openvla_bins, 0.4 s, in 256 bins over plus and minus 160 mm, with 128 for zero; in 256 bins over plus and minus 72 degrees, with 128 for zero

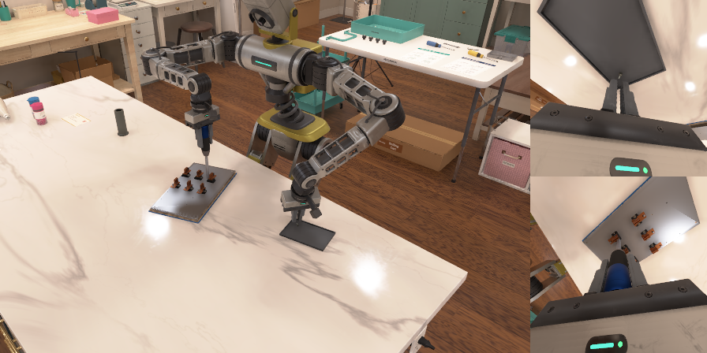R -207 -119 1565, 1 85 53, -71 38 -59, 31. L 100 130 1441, -6 64 77, -98 12 -18, 8. Base. Camera 1683, 0 -84 -54

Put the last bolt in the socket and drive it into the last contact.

128 130 125 128 128 128 0 128 128 128 128 128 128 41 128 128 128
